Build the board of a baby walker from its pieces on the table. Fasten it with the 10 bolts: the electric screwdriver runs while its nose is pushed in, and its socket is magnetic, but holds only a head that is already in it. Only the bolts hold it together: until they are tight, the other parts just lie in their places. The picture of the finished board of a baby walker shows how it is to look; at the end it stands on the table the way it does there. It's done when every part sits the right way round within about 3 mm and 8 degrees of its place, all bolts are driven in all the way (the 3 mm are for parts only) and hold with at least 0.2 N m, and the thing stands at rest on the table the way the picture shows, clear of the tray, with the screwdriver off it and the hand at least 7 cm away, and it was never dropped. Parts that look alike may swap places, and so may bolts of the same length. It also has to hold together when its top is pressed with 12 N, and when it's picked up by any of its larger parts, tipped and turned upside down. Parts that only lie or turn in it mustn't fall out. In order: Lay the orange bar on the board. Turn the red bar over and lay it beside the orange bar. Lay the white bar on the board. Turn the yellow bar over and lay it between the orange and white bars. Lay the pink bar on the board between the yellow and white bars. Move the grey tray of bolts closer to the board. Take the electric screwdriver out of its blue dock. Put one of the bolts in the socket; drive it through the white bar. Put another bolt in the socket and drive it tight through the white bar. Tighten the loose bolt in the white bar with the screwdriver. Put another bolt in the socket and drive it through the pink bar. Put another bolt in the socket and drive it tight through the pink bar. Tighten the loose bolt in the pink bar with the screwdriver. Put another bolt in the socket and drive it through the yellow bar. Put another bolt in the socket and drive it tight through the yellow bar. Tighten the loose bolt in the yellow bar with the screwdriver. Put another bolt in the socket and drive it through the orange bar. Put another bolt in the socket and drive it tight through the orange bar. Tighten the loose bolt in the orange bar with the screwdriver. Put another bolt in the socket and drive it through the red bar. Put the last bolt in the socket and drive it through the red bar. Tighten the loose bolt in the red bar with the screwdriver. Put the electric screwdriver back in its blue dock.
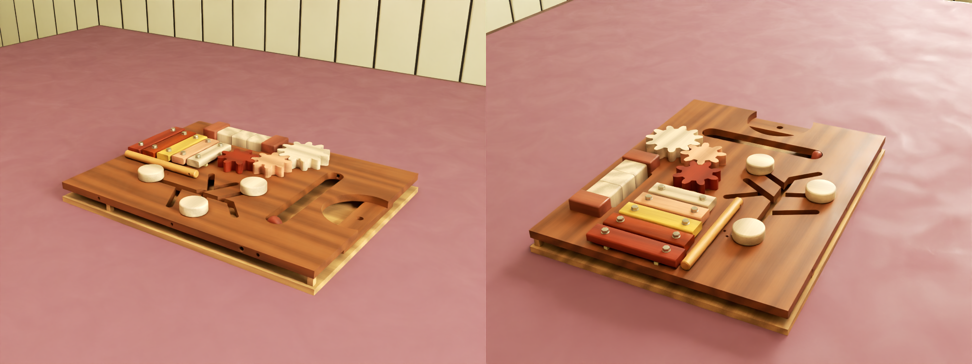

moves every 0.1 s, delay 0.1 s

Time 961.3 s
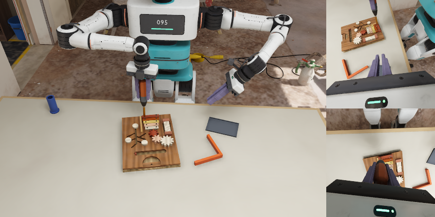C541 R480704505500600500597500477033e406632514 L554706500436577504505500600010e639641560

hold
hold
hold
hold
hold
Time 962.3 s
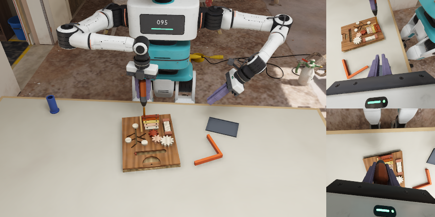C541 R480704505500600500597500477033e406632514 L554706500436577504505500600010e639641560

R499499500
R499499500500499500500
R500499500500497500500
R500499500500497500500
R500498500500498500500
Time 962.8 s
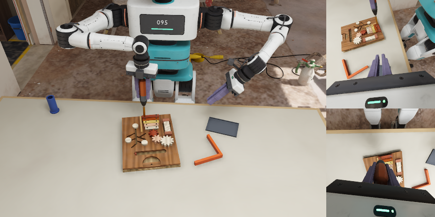C541 R480703505500600500598500480033e406632514 L554707500436577504505500600010e639641560

R500496500500498500500
R500495500
R500494500
hold
hold
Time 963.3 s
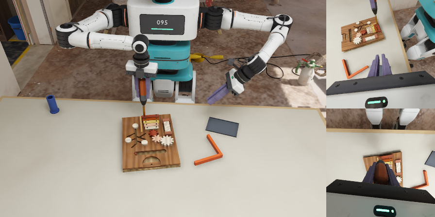C541 R480702505500600500598500482033e406631515 L554706500436577504505500600010e639641560

hold
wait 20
R502498500
R504496500
R511495502500501500500
R520497504500502500500e519494492
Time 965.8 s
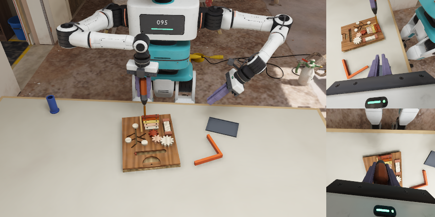C541 R482701506500600500598500481033e408631514 L554707500436577504505500600010e639641560

R525499505500502500500
R527499504499502500500
R522500503499502499500
R514502501500502499500
R507503500
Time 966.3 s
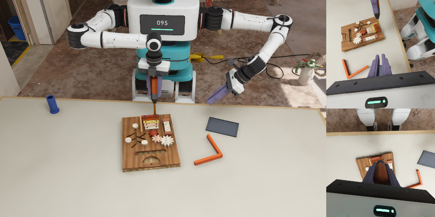C541 R494702507500600500597500477033e419630509 L554706500436577504505500600010e639641560

R503503500
R501503500
R500504500
R500505499
R499505500
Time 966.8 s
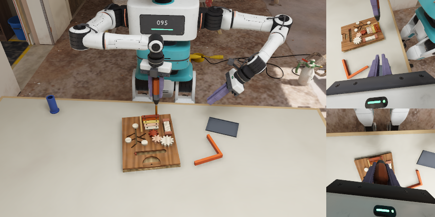C541 R495703507500600500597500477033e420631509 L554706500436577504505500600010e639641560

R499505500
hold
hold
R500503500
hold
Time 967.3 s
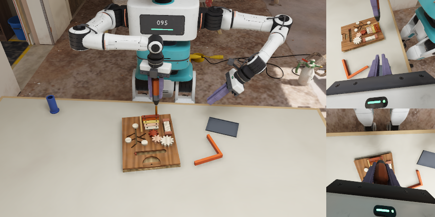C541 R495704507500600500597500477033e420631509 L554707500436577504505500600010e639641560

hold
hold
R500504500
hold
R500503499
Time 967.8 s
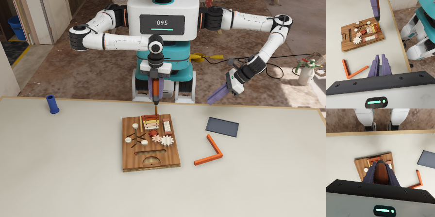C541 R495704507500600500597500477033e420631509 L554706500436577504505500600010e639641560

hold
hold
R500503500
hold
R500504500
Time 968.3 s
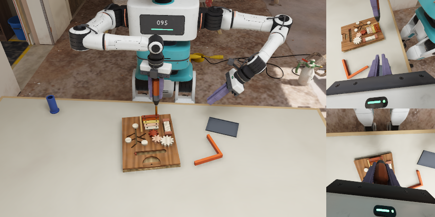C541 R495704507500600500597500477033e420631509 L554706500436577504505500600010e639641560

R500504499
hold
hold
hold
hold
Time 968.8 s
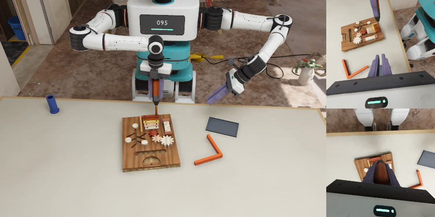C541 R495704507500600500597500477033e420631509 L554706500436577504505500600010e639641560

hold
hold
hold
hold
hold
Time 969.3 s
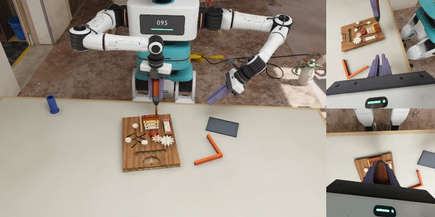C541 R495704507500600500598500478033e420631509 L554706500436577504505500600010e639641560

hold
hold
hold
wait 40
R500502500
R500501500
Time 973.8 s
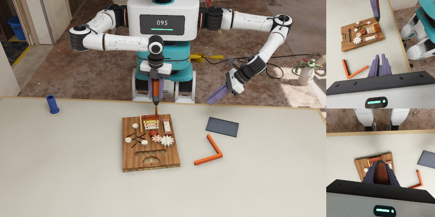C541 R495704507500600500597500477033e420631509 L554706500436577504505500600010e639641560

R500500500
R499500499500499500500
R499500499500498500500
R499500499500497500500
R500499500499497500500
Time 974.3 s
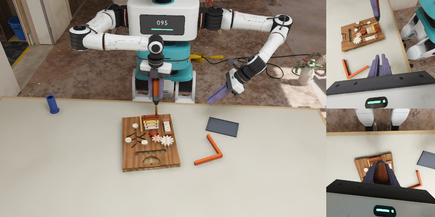C541 R495704507500600500598500479033e420631509 L554706500436577504505500600010e639641560

R500498500499498500500
R500496500
R500494500
hold
hold
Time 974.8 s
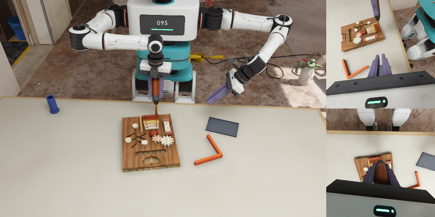C541 R495702507500600500598500481033e420630509 L554706500436577504505500600010e639641560

hold
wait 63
R500497500
R500495501
R499492501
R497487501500502500500
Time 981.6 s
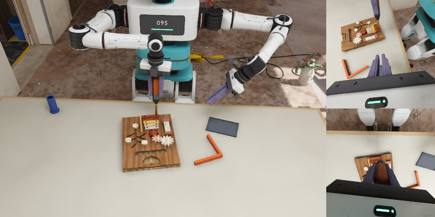C541 R495701507500600500598500481033e420630509 L554707500436577504505500600010e639641560

R491482501500505500500
R482479503500510500500
R471479505500516500500
R460483505501521500500
R452488505501525500500e455493525
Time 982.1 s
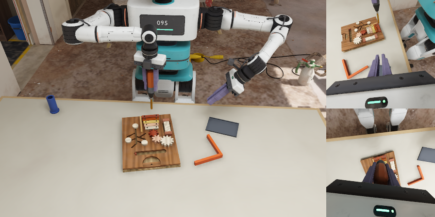C541 R485692509500600499593499463033e407625515 L554707500436577504505500600010e639641560

R448492507500526501500
R447494509500526501500
R448494507501526501500
R449495505501526501500
R449498506500526501500
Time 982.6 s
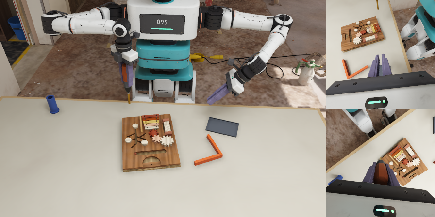C541 R457688512500600500564500423033e383626535 L554707500436577504505500600010e639640560

R448499507500526501500
R448498506500525500500
R449497506500525500500
R450496507500526501500
R449495507501526501500
